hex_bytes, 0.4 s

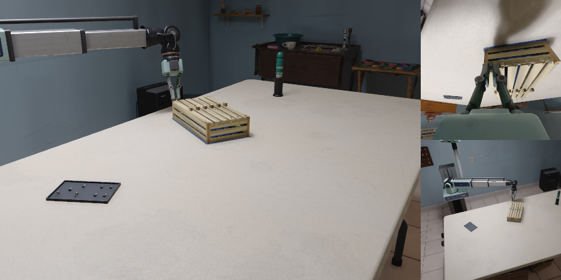R -136 364 1469, 10 94 -32, 95 0 31, 6. Base. Camera 449, 0 35 94, 100 1 0

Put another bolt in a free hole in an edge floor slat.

7FE8007FA800800800F18800800800
